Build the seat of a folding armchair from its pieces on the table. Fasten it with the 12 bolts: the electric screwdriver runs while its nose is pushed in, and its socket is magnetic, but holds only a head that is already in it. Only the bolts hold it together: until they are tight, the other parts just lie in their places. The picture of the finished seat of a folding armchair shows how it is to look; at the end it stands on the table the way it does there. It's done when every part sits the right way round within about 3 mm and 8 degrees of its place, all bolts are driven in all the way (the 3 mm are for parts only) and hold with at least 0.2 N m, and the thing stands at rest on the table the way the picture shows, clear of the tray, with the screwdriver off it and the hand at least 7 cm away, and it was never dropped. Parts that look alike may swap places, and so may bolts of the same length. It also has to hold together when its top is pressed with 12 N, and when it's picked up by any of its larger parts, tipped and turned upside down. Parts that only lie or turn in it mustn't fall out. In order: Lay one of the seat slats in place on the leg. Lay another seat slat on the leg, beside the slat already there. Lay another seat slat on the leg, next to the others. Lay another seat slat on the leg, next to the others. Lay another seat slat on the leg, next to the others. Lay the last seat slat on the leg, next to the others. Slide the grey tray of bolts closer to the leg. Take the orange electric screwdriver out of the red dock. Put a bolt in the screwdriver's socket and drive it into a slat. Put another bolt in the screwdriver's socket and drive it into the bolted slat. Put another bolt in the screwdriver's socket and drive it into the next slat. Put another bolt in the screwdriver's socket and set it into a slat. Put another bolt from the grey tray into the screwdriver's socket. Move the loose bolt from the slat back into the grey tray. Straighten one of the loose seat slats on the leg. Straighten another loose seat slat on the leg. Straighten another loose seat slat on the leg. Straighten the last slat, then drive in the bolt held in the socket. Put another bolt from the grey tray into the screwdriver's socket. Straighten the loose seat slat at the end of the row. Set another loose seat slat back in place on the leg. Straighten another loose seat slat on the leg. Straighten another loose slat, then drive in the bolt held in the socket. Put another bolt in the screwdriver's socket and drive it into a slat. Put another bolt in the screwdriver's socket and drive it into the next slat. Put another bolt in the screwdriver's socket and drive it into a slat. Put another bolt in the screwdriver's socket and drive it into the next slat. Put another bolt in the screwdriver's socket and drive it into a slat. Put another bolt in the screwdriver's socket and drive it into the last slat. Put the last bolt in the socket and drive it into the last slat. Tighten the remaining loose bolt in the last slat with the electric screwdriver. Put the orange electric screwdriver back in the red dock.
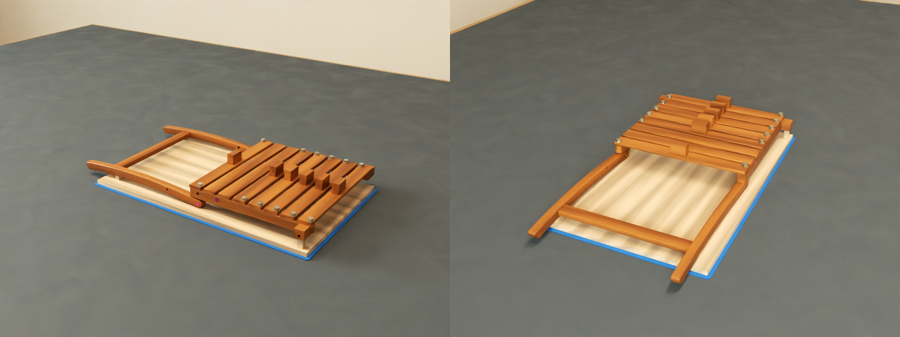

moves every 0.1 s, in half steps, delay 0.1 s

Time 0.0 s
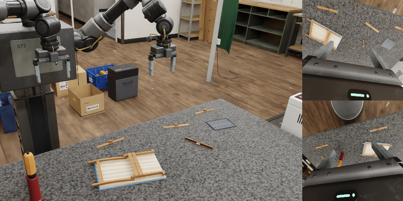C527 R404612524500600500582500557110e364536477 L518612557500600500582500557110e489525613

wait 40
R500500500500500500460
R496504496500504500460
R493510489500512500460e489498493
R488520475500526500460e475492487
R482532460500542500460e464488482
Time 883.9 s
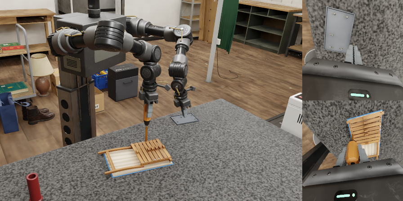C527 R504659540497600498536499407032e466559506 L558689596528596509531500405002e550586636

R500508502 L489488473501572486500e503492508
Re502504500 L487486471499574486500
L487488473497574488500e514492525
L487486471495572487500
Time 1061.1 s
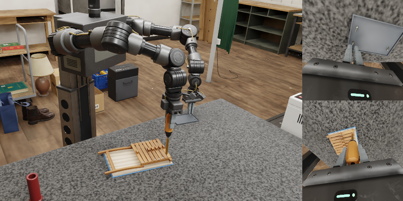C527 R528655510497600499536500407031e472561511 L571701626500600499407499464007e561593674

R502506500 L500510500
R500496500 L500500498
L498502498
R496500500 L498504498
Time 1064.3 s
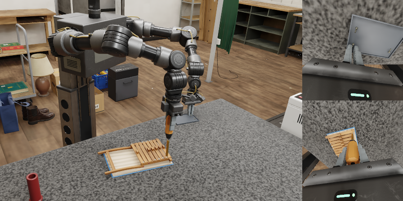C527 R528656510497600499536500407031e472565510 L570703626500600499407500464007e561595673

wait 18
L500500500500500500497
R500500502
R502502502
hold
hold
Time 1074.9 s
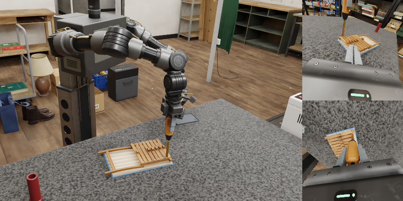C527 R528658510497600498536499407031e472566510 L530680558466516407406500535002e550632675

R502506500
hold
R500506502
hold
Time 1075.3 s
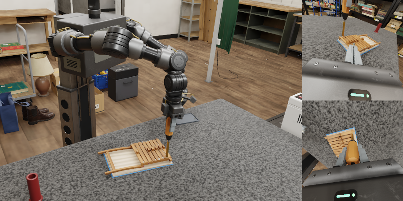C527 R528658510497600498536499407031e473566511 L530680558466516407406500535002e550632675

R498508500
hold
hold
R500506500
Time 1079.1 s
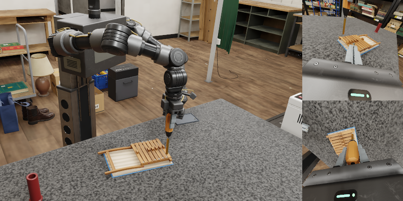C527 R528654510497600499536500407031e471563511 L531680557466516407406500535002e550632675

hold
hold
hold
hold
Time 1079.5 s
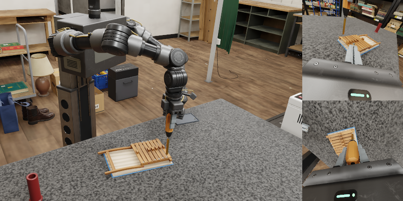C527 R528654510497600499536500407031e471563511 L531680557466516407406500535002e550632675

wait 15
R496496498
R488496495
R481496492
R475498491
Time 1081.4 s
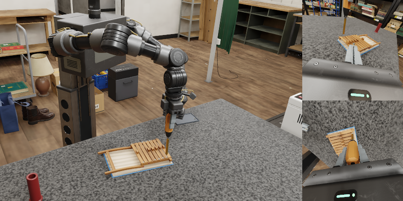C527 R527654510497600499536500407031e471563510 L531680557466516407406500535002e550632675

R478498496
R488498499
hold
hold
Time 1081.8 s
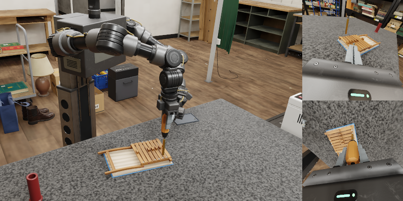C527 R523654508497600499536500407031e467562507 L531680557466516407406500535002e550632675

hold
hold
R498498500
hold
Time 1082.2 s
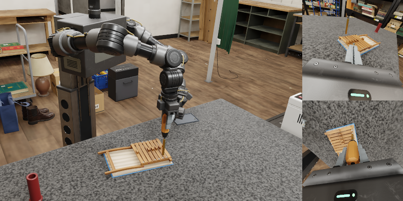C527 R524654509497600499536500407031e467562507 L531680557466516407406500535002e550632675

hold
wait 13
R500500500
R500506500
R502510500
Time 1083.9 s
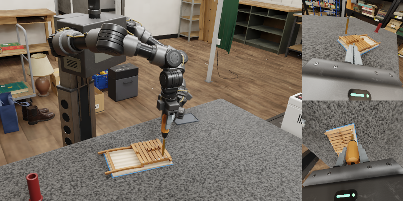C527 R523654508497600499536500407031e468563507 L531680557466516407406500535002e550632675

R502512500
R500510500
R500506500
R500504500
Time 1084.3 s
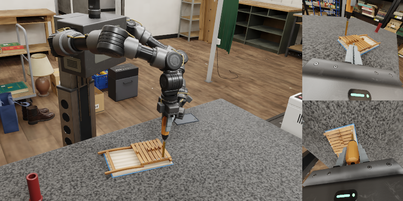C527 R524657508497600499536500407031e468564507 L531680557466516407406500535002e550632675

R500504500
R500506502
R500506502
R500508502
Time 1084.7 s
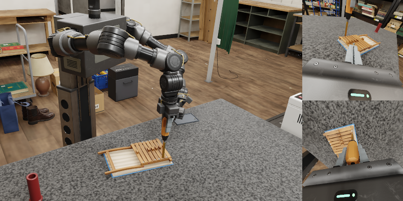C527 R524658508497600498536499407031e469565507 L531680557466516407406500535002e550632675

R498512502
R498512500
R500512500
hold
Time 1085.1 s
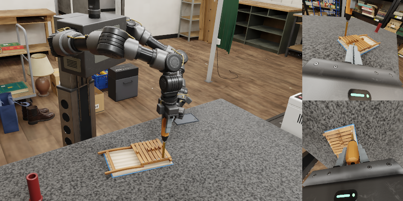C527 R524658508497600498536499407031e468565507 L530680558466516407406500535002e550632675

hold
hold
R498508500
R498508498
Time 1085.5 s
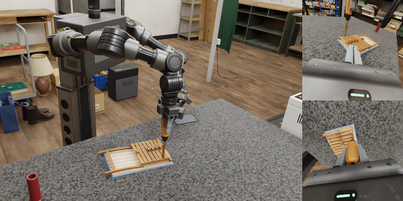C527 R524659508497600498536499407031e469566507 L530680558466516407406500535002e550632675

hold
hold
R500510500
hold
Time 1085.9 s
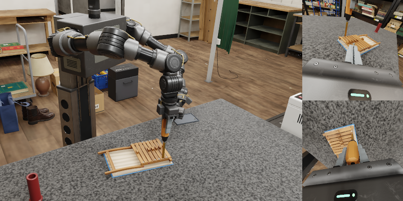C527 R524659508497600499536500407031e469566507 L530680558466516407406500535002e550632675

hold
hold
R500508498
hold
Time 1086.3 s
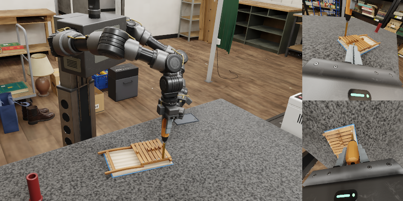C527 R524659508497600499537500407031e469566507 L531680558466516407406500535002e550632675

hold
hold
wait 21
R500502500
R500484500
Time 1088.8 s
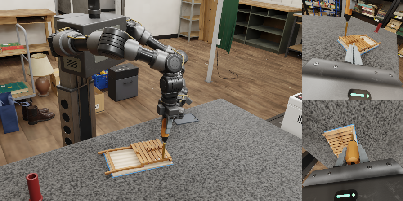C527 R524659508497600499536500407031e469566507 L530680558466516407406500535002e550632675

R500468502
R500470502
R498482502
hold
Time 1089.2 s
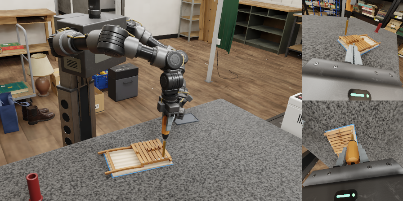C527 R524655508497600499536500407031e468563507 L531680557466516407406500535002e550632675

hold
hold
hold
hold
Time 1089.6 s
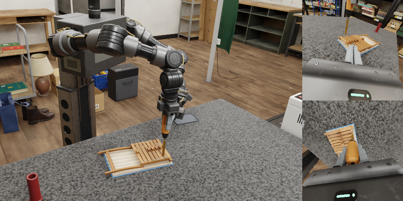C527 R524655508497600499536500407031e468563507 L531680557466516407406500535002e550632675

hold
hold
hold
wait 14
R500492502
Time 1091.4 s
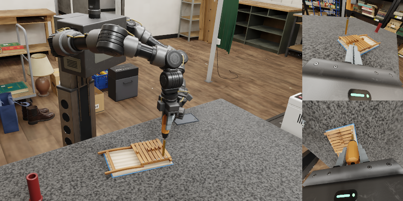C527 R524655508497600499536500407031e468563507 L531680557466516407406500535002e550632675

R501482506
R505464515
R506442525
R506424537
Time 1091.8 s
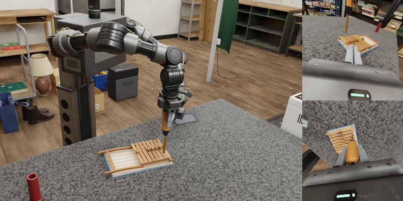C527 R525649511497600499536500407031e468559508 L531680557466516407406500535002e550632675

R509416549
R511424565
R514442584e515452548
R514464600
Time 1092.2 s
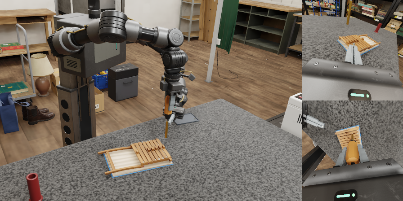C527 R527634523497600499536500407031e469550515 L531680557466516407406500535002e550632675

R511480606
R511490606
R512496600e529494549
R511502592
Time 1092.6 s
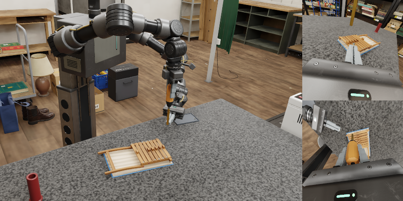C527 R529632544497600498536499407031e474547525 L531680557466516407406500535002e550632675

R509504575
R504506557
R502508540
R501508526
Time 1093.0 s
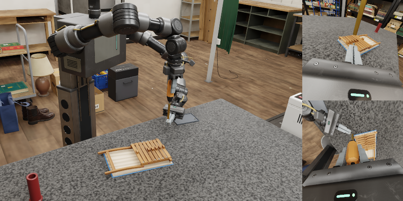C527 R530633556497600498536499407031e478547530 L531680558466516407406500535002e550632675

R501504512
hold
hold
hold
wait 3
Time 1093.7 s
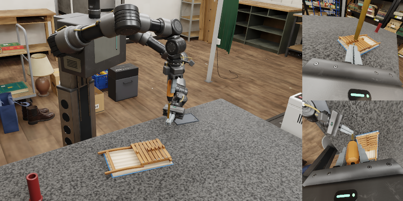C527 R531634558497600499536500407031e479548532 L531680557466516407406500535002e550632675

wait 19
R500504500
R502510498
R502512498
R502512496
R500508498
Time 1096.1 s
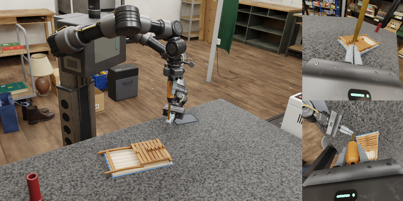C527 R531636558497600499536500407031e480550532 L531680557466516407406500535002e550632675

R498506498
R498502502
R499500506
R497500506
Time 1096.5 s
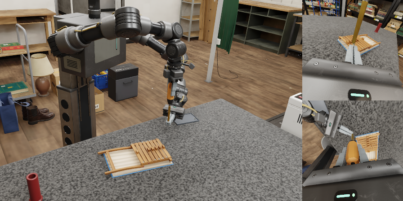C527 R531638557497600499536500407031e480551532 L531680557466516407406500535002e550632675

R496500502
hold
R500500496
R502502500
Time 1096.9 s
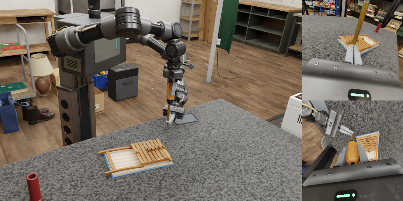C527 R531638558497600499536500407031e480551531 L531680557466516407406500535002e550632675

R503502506
R497502506
R494502501
R496502496
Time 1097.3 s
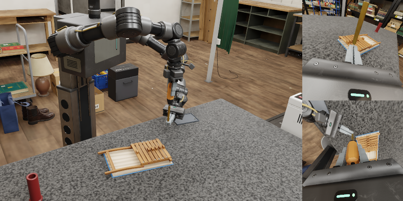C527 R531638558497600498536499407031e480551531 L531680558466516407406500535002e550632675

R503502494
R504502500
R501502508
hold
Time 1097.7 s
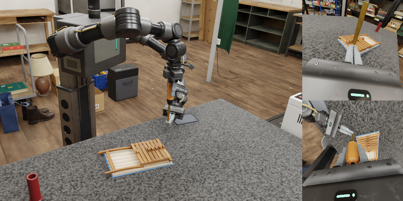C527 R531638558497600498536500407031e480551532 L531680557466516407406500535002e550632675

R496502502
R499504494
R501504490
R503502492
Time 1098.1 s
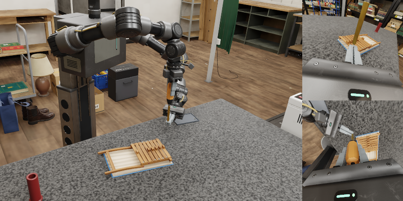C527 R531638558497600499536500407031e480551531 L531680557466516407406500535002e550632675

hold
hold
hold
hold
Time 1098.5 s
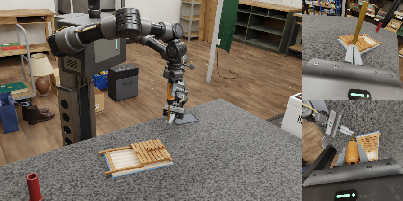C527 R531638557497600499536501407031e480551531 L531680557466516407406500535002e550632675

hold
hold
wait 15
R500502500
R498502504
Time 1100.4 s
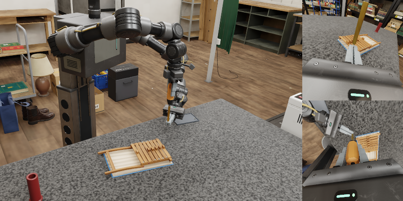C527 R531638557497600499536501407031e480551531 L531680557466516407406500535002e550632675

R497506506
R498510504
R498512502
R498510500
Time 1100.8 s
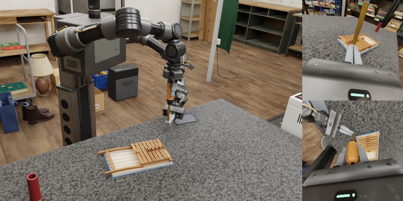C527 R531639558497600498536499407031e480551531 L531680558466516408406500535002e550632675

L500492498494500501500
R500506500 L498490498485500505500
L498492500479500508500
R500504500 L496490498475500510500
